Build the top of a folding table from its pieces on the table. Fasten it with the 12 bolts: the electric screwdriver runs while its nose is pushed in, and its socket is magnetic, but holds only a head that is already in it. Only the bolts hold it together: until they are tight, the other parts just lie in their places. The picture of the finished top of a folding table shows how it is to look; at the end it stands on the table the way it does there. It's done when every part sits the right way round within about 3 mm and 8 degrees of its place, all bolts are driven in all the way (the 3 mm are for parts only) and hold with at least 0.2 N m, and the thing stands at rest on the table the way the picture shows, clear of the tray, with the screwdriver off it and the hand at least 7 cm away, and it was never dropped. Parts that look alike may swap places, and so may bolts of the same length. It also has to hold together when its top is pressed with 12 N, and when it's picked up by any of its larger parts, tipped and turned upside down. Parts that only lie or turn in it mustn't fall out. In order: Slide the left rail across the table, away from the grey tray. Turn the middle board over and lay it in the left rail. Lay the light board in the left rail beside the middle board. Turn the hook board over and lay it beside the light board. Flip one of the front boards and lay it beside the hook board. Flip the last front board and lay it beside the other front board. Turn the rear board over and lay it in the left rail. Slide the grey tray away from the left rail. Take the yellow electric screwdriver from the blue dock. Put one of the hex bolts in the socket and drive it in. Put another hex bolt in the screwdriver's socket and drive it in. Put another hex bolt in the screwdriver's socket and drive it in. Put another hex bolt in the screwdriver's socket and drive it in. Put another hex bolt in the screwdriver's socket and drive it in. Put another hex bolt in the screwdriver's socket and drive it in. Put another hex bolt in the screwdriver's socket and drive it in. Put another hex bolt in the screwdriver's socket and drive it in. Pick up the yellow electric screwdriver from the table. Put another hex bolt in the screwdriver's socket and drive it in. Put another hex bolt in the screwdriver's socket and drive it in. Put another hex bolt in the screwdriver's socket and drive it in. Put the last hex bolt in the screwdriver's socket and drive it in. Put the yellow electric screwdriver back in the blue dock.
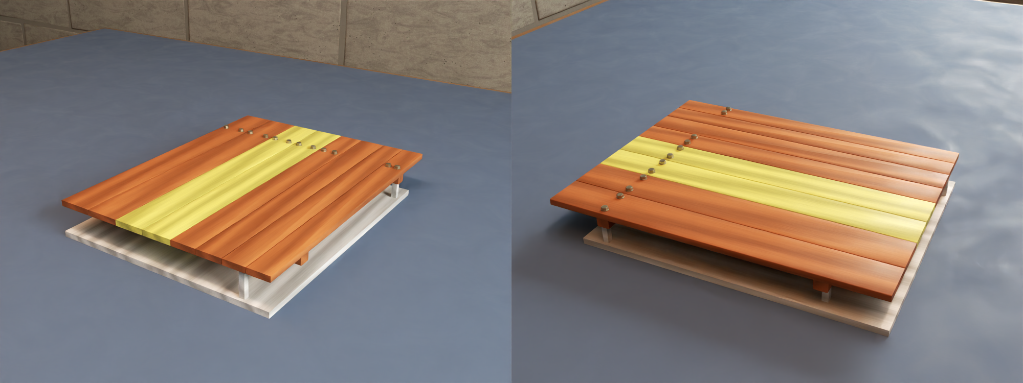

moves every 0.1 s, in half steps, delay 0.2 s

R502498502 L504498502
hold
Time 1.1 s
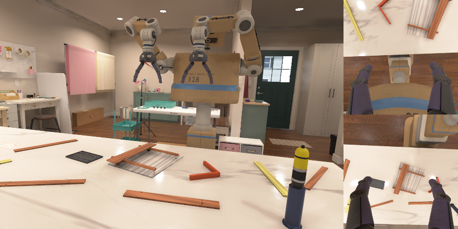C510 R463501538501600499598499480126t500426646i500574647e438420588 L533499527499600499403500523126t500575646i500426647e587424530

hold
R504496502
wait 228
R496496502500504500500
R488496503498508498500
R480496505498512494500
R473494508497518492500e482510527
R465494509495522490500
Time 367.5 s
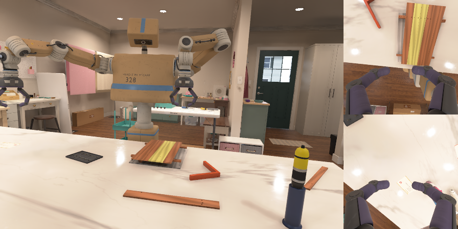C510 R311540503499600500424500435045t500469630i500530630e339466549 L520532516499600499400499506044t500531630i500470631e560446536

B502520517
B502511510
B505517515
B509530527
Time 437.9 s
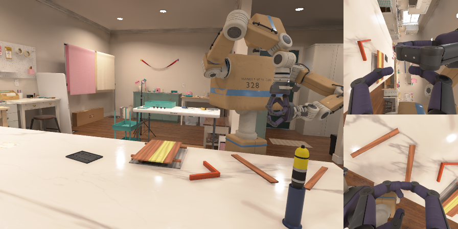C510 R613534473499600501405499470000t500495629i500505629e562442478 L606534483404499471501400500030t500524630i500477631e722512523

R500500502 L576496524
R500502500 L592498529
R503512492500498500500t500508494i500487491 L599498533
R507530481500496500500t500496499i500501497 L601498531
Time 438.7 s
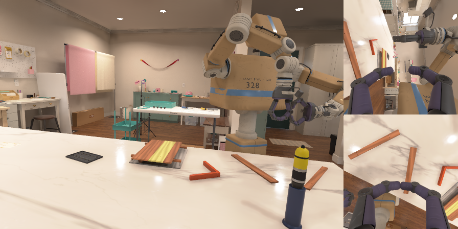C510 R614541469498600502406499467003t500489629i500508628e565447476 L640534493404500470501400500030t500524630i500477631e745504544

R524582448498490498500 L593498531
R522574452498492498500 L582498526
R517558461498494498500e534564497 L562498519
R510542473498494498500 L543498513
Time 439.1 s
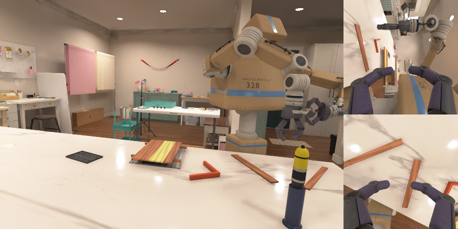C510 R619557459498600502408499462042t500469630i500528630e575461473 L659534499405499470501400500030t500524630i500477631e754497560

R505524486 L523496508
hold
R498500500
hold
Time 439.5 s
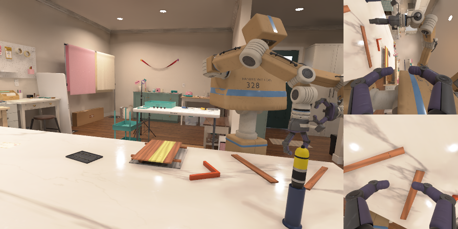C510 R623568451499600502410499457045t500469630i500530630e581471473 L672534503404499471501400500030t500524630i500477631e756495567

hold
hold
B500500498
B500500487
B500499470
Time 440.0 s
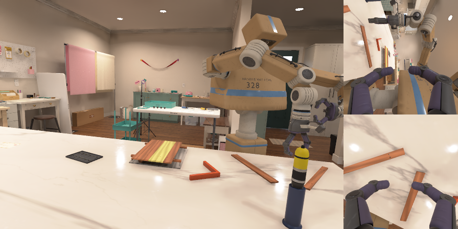C510 R623569451499600501410499457045t500469630i500530630e581471473 L672534503404499471501400500030t500524630i500477631e756495567

B499499455
B499499449
B500498453
B500499464
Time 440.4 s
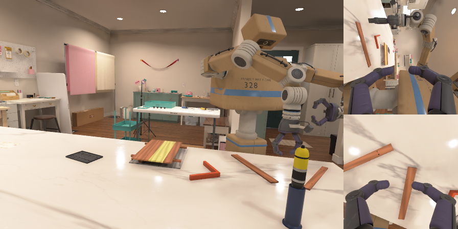C510 R612569450499600501406499467045t500469631i500530630e573471476 L666534498402499481501400500030t500524630i500477631e755495555

B500500482
hold
hold
hold
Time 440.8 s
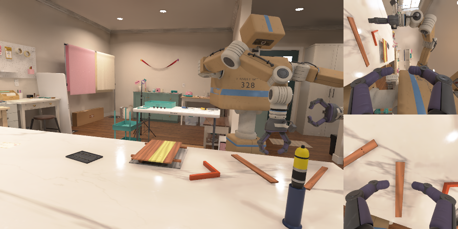C510 R602569451499600501403500475045t500469631i500530630e564471481 L660534494401499489501400500030t500524630i500477631e753495541

hold
hold
hold
hold
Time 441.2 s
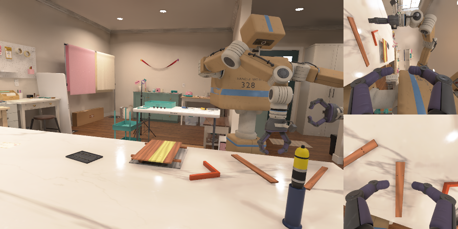C510 R602569451499600501403499475045t500469631i500530630e564471481 L660534494401499489501400500030t500524630i500477631e753495541

hold
L498498502
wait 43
R498498504
R495504512
R492512525e486516495
R489524543 L496496502
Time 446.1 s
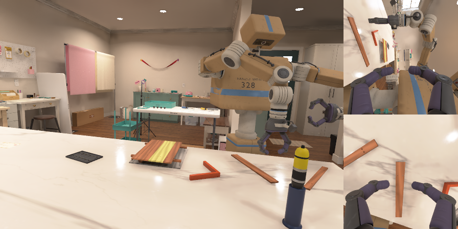C510 R602569451499600501403499475045t500469631i500530630e564471481 L660534494401499489501400500030t500524630i500477631e753495541

R486536559
R484548575
R480558586
R480558586
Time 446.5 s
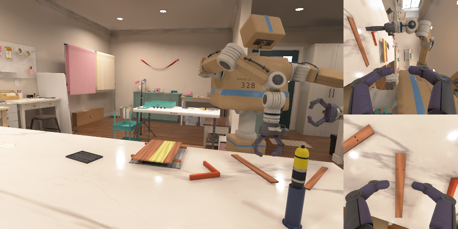C510 R600576461499600501403499475045t500469631i500530630e559474479 L660533494401499489501400500030t500524630i500477631e753495541

R482554580
R485550563
R487544547
R492534527
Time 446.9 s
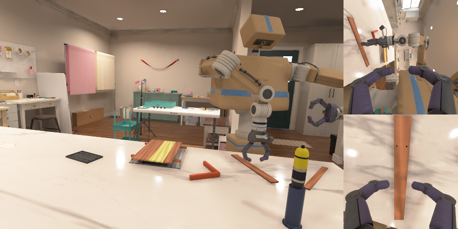C510 R596589478499600501403499475045t500469631i500530630e554482478 L660534494401499489501400500030t500524630i500477631e753495541

R495526512e496530502
R496518504
R498510500e494522502
R498504500
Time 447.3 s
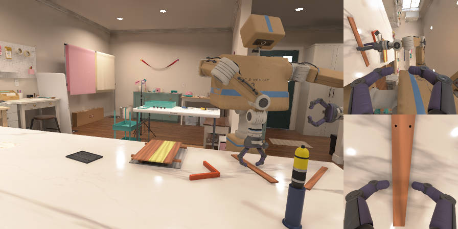C510 R595596483499600501403499475045t500469631i500530630e554489479 L660534494401499489501400500030t500524630i500477631e753495541

hold
hold
hold
Ri500501501
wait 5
Ri500501502
hold
hold
Ri500502502
hold
hold
hold
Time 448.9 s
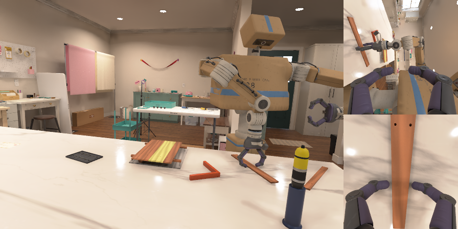C510 R595597483499600501403499475044t500469630i500530630e553492479 L660534494401499489501400500030t500524630i500477631e753495541

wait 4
Ri500503502
Rt500507500i500496501
hold
Ri500495500
Rt500501500i500495500
Rt500497500i500495500
Ri500495500
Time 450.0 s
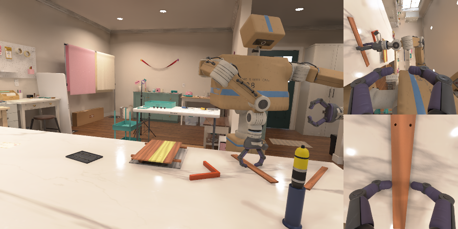C510 R595597483499600501403499475036t500475630i500527630e553492479 L660534494401499489501400500030t500524630i500477631e753495541

Rt500501499i500496499
Rt500507497i500489495
Rt500513495i500482491
Rt500513495i500481490
Rt500514495i500480491
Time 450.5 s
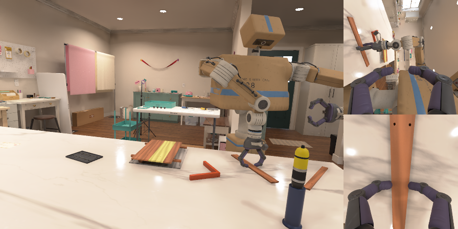C510 R595597483499600501403499475030t500475629i500522629e553492479 L660534494401499489501400500030t500524630i500477631e753495541

Ri500479490
hold
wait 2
R498498502
R498496502
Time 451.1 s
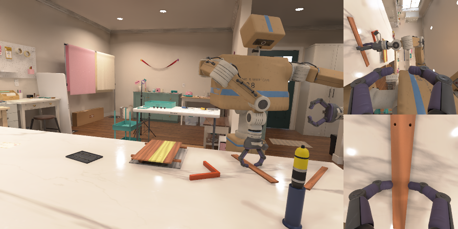C510 R595597483499600501403500475029t500476629i500522630e553492479 L660534494401499489501400500030t500524630i500477631e753495541

R498484502t500514493
R498470502
R498456500
R498446500
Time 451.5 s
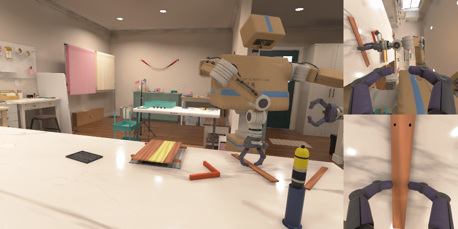C510 R595596483499600501403500475029t500476630i500522630e553491479 L660534494401499489501400499030t500524630i500477631e753495541

R498452502
R498464502
R498478502
hold
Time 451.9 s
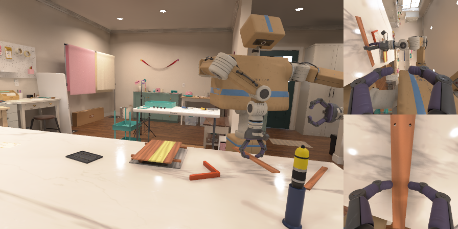C510 R595585483499600501403500475029t500476630i500522630e551484478 L660533494401499489501400500030t500524630i500477631e753495541

hold
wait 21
R496498502i500480490
R484498501t500514492
R468496502500504500500
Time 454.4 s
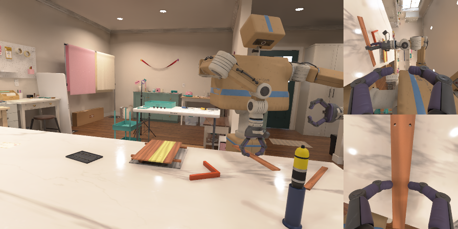C510 R595584483499600501403499475029t500476630i500522630e550482478 L660534494401499489501400500030t500524630i500477631e753495541

R444496504500510500500
R422496506498514500500i500479489
R402496507500516500500
R394494508500518500500
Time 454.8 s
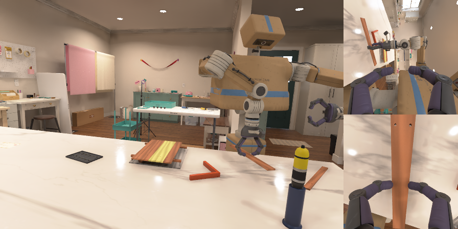C510 R589584483499600501402499478029t500476630i500522630e544482478 L660534494401499489501400500030t500524630i500477631e753495541

R386496507500518500500
R386496507500518500500e385504543
R384496507500520500500 Le498500496
R386496507500520500500
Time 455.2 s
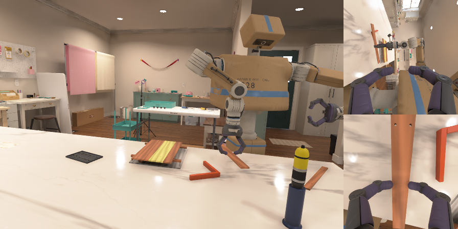C510 R567583484500600500400500490029t500476630i500522630e523480482 L660533494401499489501400500030t500524630i500477631e753495541

R388498506500518500500e401510570
R390492504500518502500 Le500500498
R394496508502518502500e429502571
R410494503500516500500
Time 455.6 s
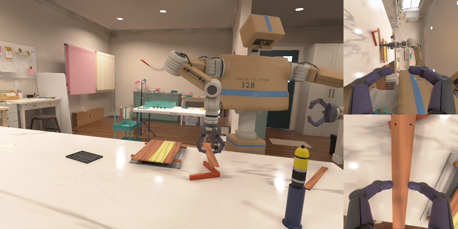C510 R543583484500600500400500504029t500476630i500522630e499482495 L659533494401499489501400500030t500524630i500477631e753495541

R428500507500512500500e458514555
R452494504498508502500
R474496504
R494496500
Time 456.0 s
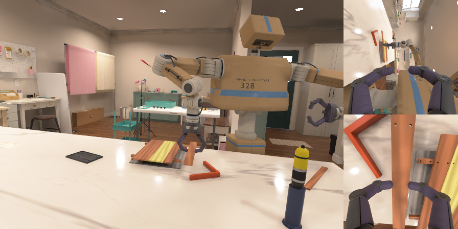C510 R525582485501600501401500515029t500476630i500522630e486483510 L659533494401499489501400500030t500524630i500477631e753495541

hold
hold
hold
hold
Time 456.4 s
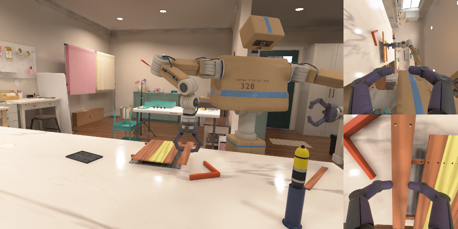C510 R521582485500600500402500518029t500476630i500522630e484483512 L659533494401499489501400500030t500524630i500477631e753496541

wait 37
R498498506t500511494i500484493
R495500514500500502500t500509495i500487494
R492502529502500504500t500507496i500489496
R489506545502500506500t500506497i500491497
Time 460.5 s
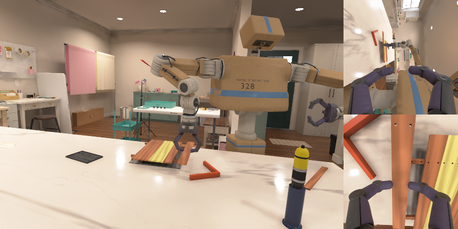C510 R521582485499600500402499518029t500476630i500522630e484483512 L659533494401499489501400500030t500524630i500477631e753496541

R484508553501500508500i500492497e488516523
R484510553501500508500t500505497i500493497
R485510545500500506500t500504498i500494497
R488510533502500504500
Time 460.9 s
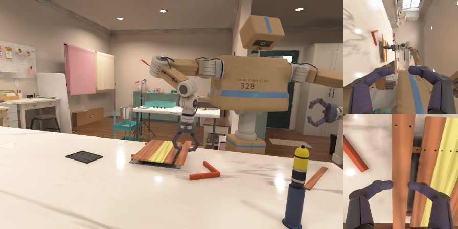C510 R518584493495600501402495517029t500476629i500522631e482485516 L659534494401499489501400500030t500524630i500477631e754496542

R490510521
R493508511500500502500t500503498
R496504506
R498502504i500494498
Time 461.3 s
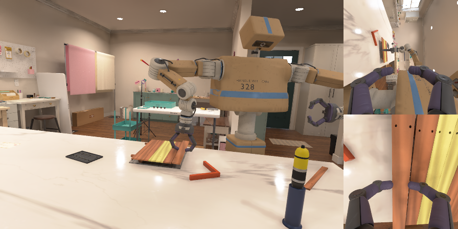C510 R516586500492600502402492517029t500477629i500522631e480487519 L659533494401499489501400500030t500524630i500477631e754496542

R498500504t500503499i500495498
hold
hold
Rt500505498i500494498
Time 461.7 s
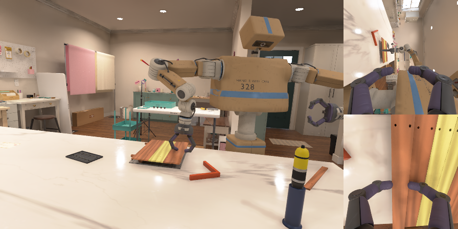C510 R515588501491600502402491517029t500476629i500522630e480487520 L659533494401499489501400500030t500524630i500477631e754496542

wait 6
Rt500504499i500495499
R498498502t500502500i500498500
Rt500499500i500501500
Rt500497500i500503500
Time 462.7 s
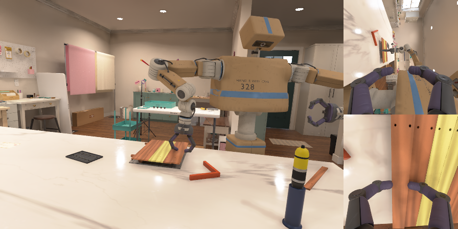C510 R515588501491600502402491517029t500476630i500522630e480487520 L659533494401499489501400500030t500524630i500477631e754496542

Rt500495499i500506500
Rt500494500i500508501
Rt500497500i500508501
Ri500506501
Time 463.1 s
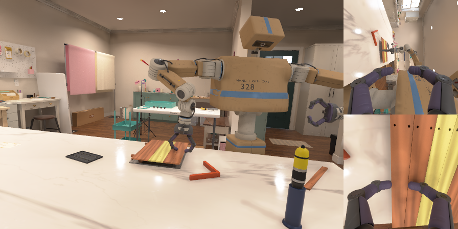C510 R514588501491600502402491517034t500473630i500523630e480487520 L659533494401499489501400500030t500524630i500477631e754496542

Rt500501500i500505500
hold
hold
R500496502i500501501
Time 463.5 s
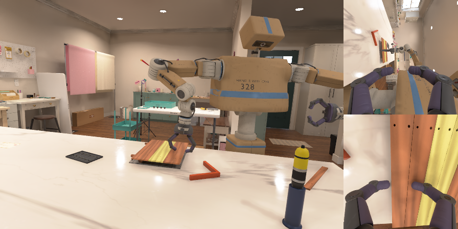C510 R514588501491600502402491517043t500470630i500530630e480487520 L659533494401499489501400500030t500524630i500477631e754496542

R500492500i500500501
R499488492500500498500i500498500
R497486480500500496500i500497500
R494486468500500494500
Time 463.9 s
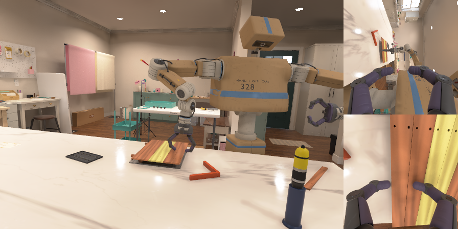C510 R514587501492600502402492517045t500471630i500532631e480487520 L659533494401499489501400500030t500524630i500477631e754496542

R491486459497500492500i500498500
R491490459497500492500
R491492467500498494500
R496494478500498496500
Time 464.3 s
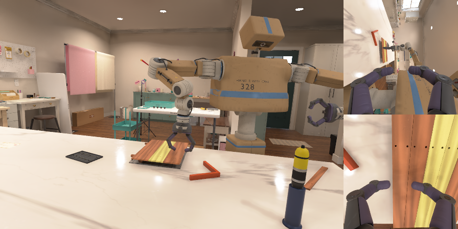C510 R513584493497600501402496518042t500471630i500529631e479486521 L659533494401499489501400500030t500524630i500477631e754496542

R499496492498500498500
hold
R500498502
hold
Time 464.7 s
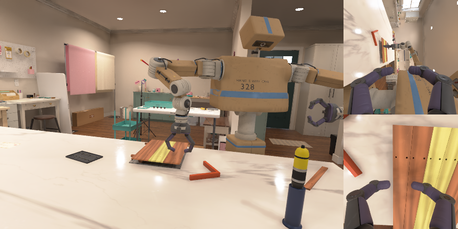C510 R512584489499600501401499517042t500471630i500529631e480486520 L659533494401499489501400500030t500524630i500477631e754496542

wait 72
R500494502 L502498502502500500500t500501500i500498500
R500484502 L502502502508502497500
R500474502 L504506500518504495500
R500464502 L506510498533504491500
